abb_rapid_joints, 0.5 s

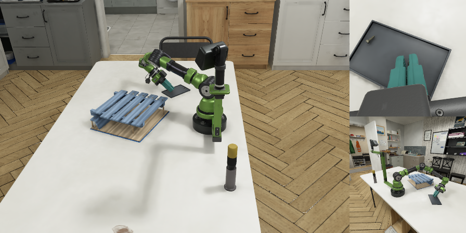R joints 24 69 -43 66 -27 113 97, 224 -355 26, -72 18 -67, 24 97 0, 6. Camera 27 1501 971, 8 -85 -52, -100 -8 -3
MoveAbsJ [23.9,69.4,-43.4,66.5,-27.4,112.5,96.7], vmax, fine, tool0;
g_MoveTo 6.0;

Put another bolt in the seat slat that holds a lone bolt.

MoveAbsJ [16.1,55.9,-42.4,76.2,-20.3,96.7,97.4], vmax, fine, tool0;
g_MoveTo 0.0;
